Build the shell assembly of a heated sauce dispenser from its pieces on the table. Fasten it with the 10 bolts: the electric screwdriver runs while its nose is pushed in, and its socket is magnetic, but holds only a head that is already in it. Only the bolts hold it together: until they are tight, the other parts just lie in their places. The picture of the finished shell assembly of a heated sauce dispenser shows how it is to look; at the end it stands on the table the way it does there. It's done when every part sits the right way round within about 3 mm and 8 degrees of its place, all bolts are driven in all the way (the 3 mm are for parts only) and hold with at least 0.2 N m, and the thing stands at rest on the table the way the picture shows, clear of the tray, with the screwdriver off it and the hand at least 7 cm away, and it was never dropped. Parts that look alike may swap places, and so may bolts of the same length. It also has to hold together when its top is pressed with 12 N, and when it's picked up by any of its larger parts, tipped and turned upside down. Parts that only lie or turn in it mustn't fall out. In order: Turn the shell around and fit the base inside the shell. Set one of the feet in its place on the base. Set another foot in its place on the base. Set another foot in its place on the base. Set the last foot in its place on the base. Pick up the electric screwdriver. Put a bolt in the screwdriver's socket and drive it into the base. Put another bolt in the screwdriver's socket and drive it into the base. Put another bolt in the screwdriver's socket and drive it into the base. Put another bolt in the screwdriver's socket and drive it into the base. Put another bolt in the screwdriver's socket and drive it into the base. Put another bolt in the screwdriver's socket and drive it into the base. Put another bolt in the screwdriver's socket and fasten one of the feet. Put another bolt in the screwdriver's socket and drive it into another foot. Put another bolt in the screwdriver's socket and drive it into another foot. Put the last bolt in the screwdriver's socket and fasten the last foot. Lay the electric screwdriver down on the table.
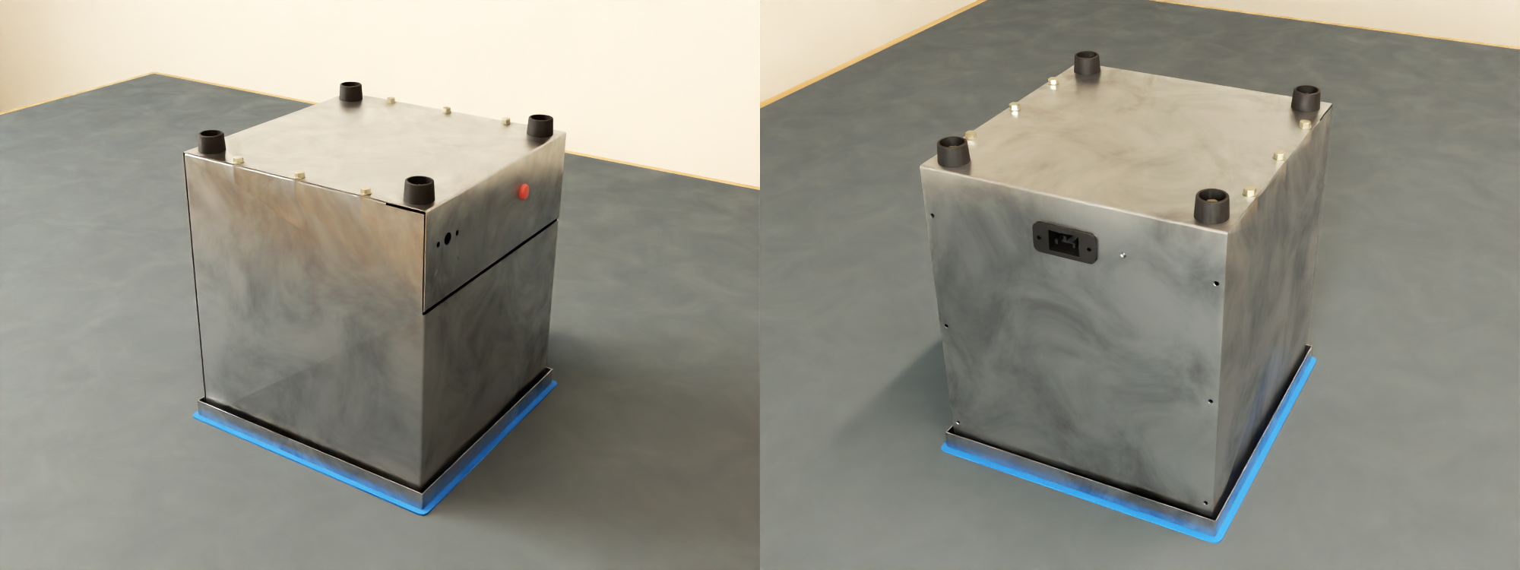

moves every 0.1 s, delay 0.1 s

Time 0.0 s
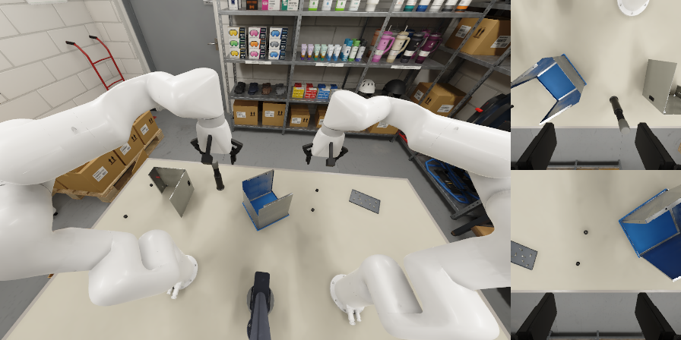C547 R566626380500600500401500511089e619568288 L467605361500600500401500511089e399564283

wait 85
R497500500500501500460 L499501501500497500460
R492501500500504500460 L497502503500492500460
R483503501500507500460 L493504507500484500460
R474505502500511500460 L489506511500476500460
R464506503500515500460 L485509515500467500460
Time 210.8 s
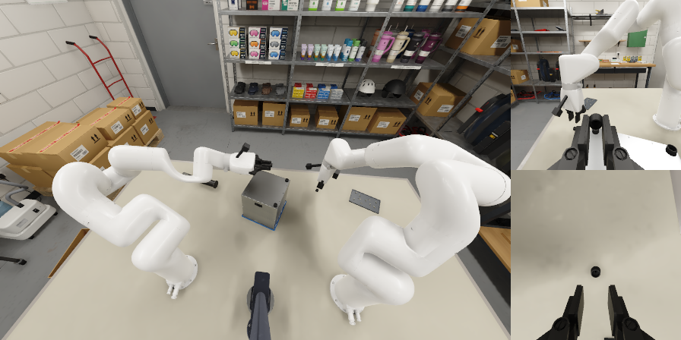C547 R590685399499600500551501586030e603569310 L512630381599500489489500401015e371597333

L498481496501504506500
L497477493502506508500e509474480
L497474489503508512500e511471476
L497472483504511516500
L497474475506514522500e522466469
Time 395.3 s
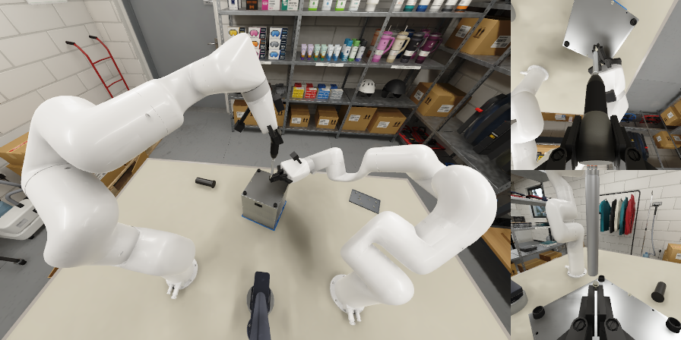C547 R517638370409504459459500591002e624583317 L517584368542591501497500600034e428560287

hold
hold
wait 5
R500500500500500500508 L500500499
L500502498
L500504498
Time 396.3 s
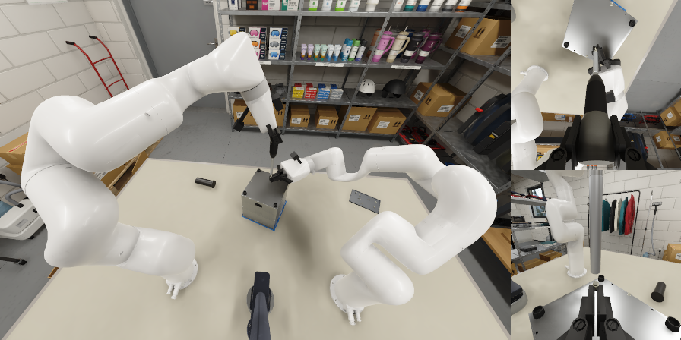C547 R517638370409504459459500591002e624583317 L516584369542591501497500600034e428560287

L500505497
L500506497
L500506499
L500506500
L500506501
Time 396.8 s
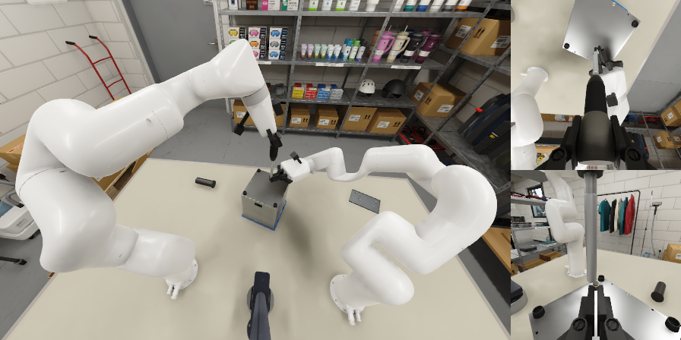C547 R517638370409504459459500591003e624583317 L516587368542591501497500600034e428560285

L500505500
hold
L499500500
L499496500
L499493501
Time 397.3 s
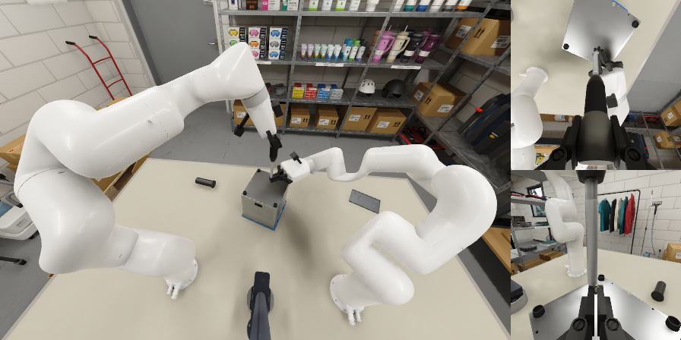C547 R517638370409504459459500591002e624583317 L516588368543590501497500600034e427560285

L500493503
L501495504
L501498503
R500500500
hold
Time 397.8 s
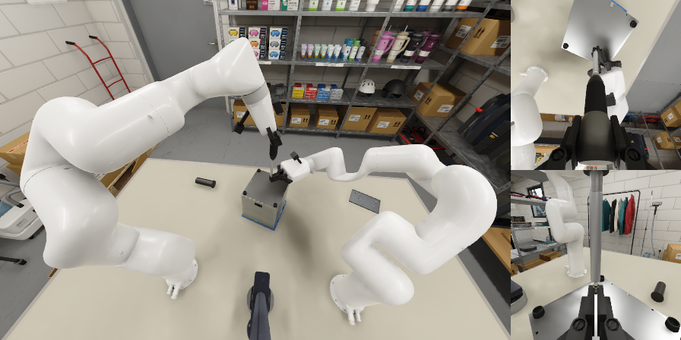C547 R517638370409504459459500591002e624583317 L516586369542591501497500600034e428560287

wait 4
L499500500
L500502500
L500504500
L500506499
L500507499
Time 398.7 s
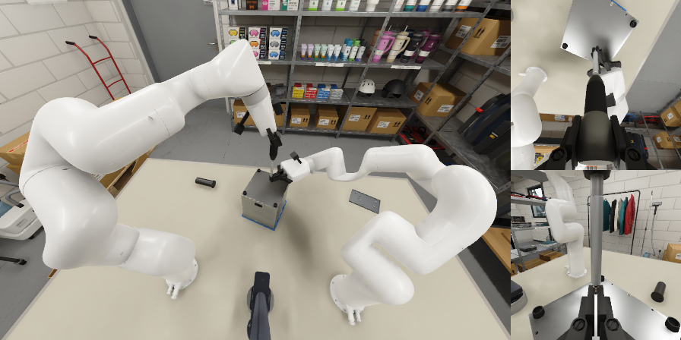C547 R517638370409504459459500591002e624583317 L516588369542591501497500600034e428560287

L500507499
L500507500
L500506500
hold
hold
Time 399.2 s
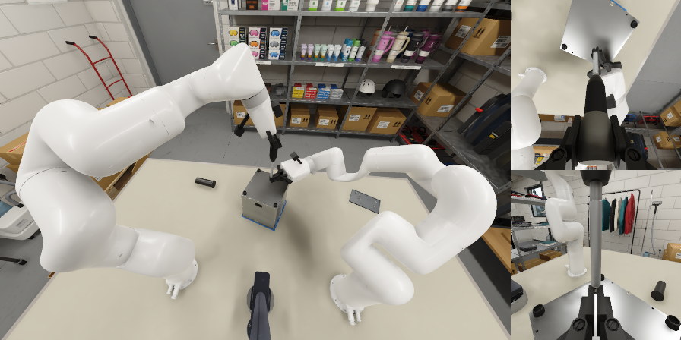C547 R517639370409504459459500591002e624583317 L516589369543590502497500600034e427560285

L500503500
L500501501
L500501501
L501502501
hold
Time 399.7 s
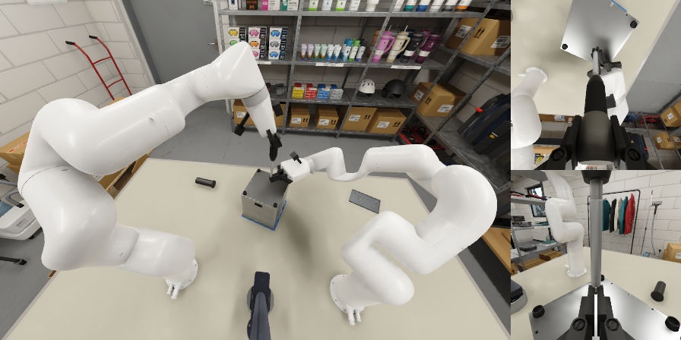C547 R517638370409504459459500591002e623583317 L516588369542591501497500600034e428560286

hold
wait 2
L500501500
L500497500
L500493500
L500493500
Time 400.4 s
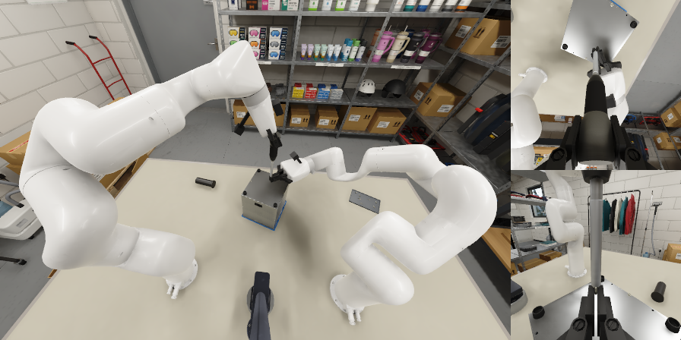C547 R517638370409504459459500591002e623583317 L516588369542591501497500600034e428560287

L500494500
hold
hold
hold
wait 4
L499501500
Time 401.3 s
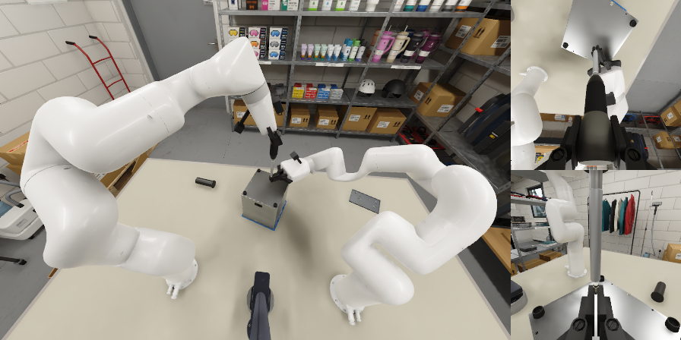C547 R517638370409504459459500591002e624583317 L516586369542591501497500600034e428560287

L499503500
L499506500
L500506500
L500507499
L500507499
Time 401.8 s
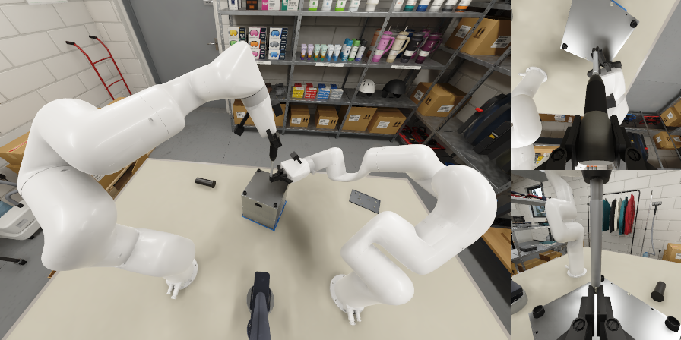C547 R517638370409504460459500591002e624583317 L516588369543590501497500600034e428560286

L500507500
hold
hold
hold
L500503500
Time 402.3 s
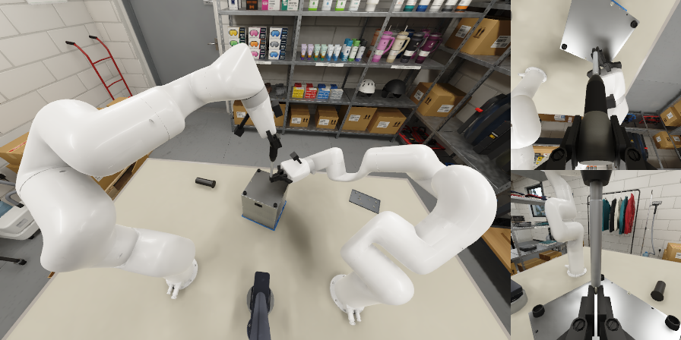C547 R517639370409504460460500591002e624583317 L516589369543590502497500600034e428560286

L500501501
L500501501
hold
hold
hold
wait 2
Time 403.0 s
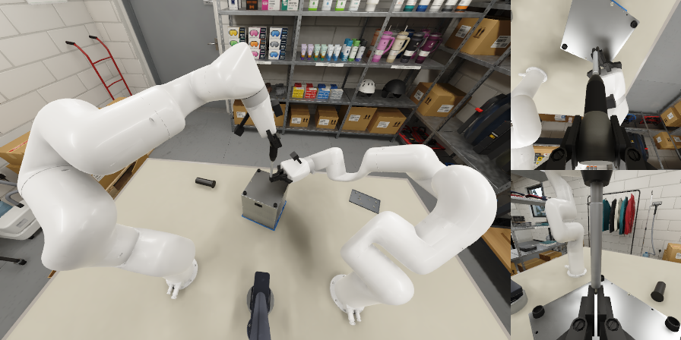C547 R517638370409504459459500591002e623583317 L516589369543590501497500600034e428560286

L500501500
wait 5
R500499500500500501510 L500500500
L500499500
L501498500
hold
hold
hold
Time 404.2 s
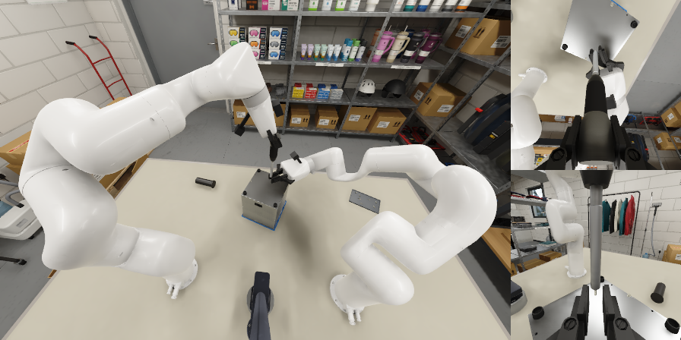C547 R517638370409503459459500591016e624583317 L517589369542591501497500600034e428560287

R503501501
R508500503
R516499508 L497499500
R526498511499500499500 L493501499
R535498514497500497500 L485504499
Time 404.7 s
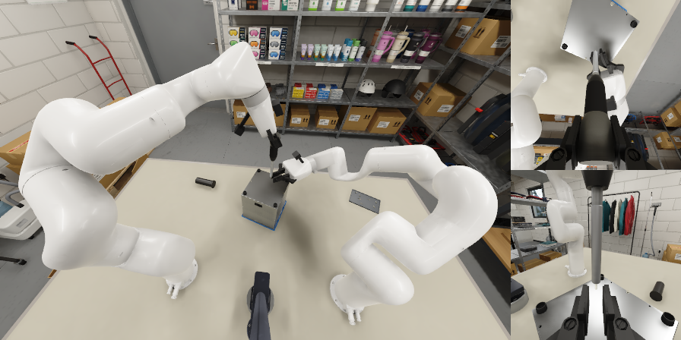C547 R520638371409503459459500591016e625583317 L516588369542591501497500600034e428560286

R542498517494501494500 L476508499
R543498517488501489493 L467511499
R544501517481503483500 L460515498
R543503514475505477500 L459517497
R540506511470507474500 L464516498
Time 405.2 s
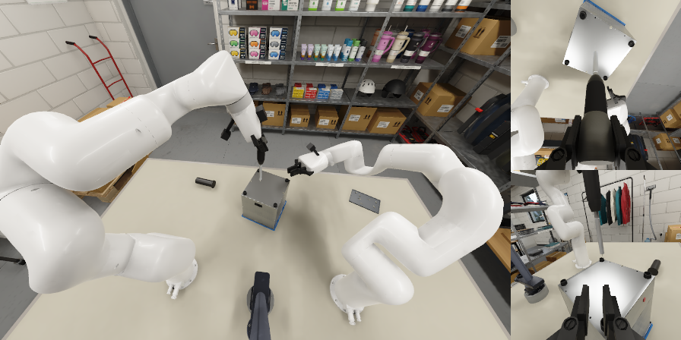C547 R541637380409511461464522591014e626582313 L503593368543590501497500600034e425562277

R539508508468509472500 L472514498
R539512505467511471500 L481510500
R539513503467514470500 L489505500
R537515501469516471500 L495502500
R538516501469519471500
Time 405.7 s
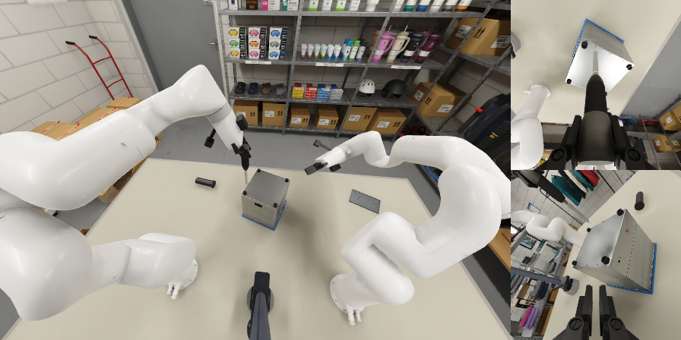C547 R561642383413535465504576565008e619575310 L490600368543590501497500600034e423564270

R539518501470521472500
R539518502471523473500
R537517502473524473500
R537516502474526474500
R537516501475528475500
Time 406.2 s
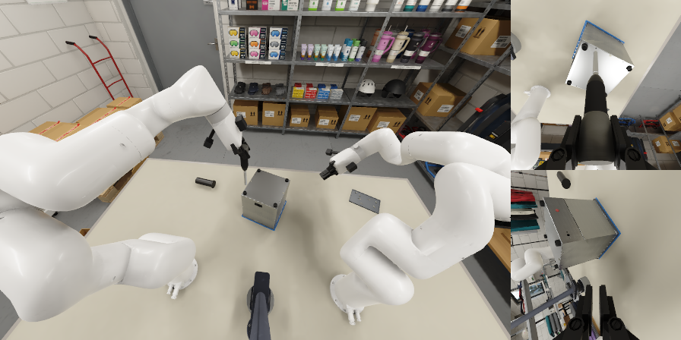C547 R581651384425559471560580507008e613571307 L489600368542591501497500600034e423564270

R539517501476531475500
R538517501478532476500 L500499500
R539517501479534476500
R538517501481535477500
R538516502483536478500
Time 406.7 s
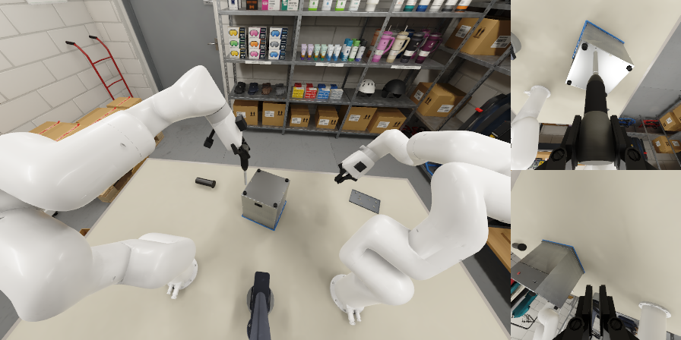C547 R601660385441578480571539441008e609568304 L489600368542591501497500600034e423564270

R540517501484538479500
R539515501486539480500 L500499500
R538515501488540480500
R539516501490541481500
R538516502492541482500
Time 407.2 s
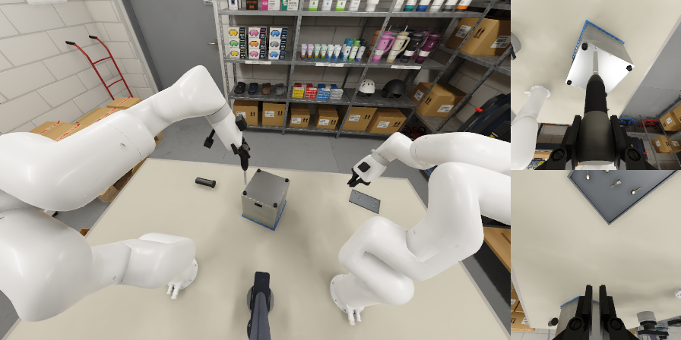C547 R622668386462592489521497402008e606567303 L489600368542591501497500600034e423564270

R539517501494543483500
R538517501497543484500
R538519501499541486500
R535523501500537488500e507504505
R531528500500530490500
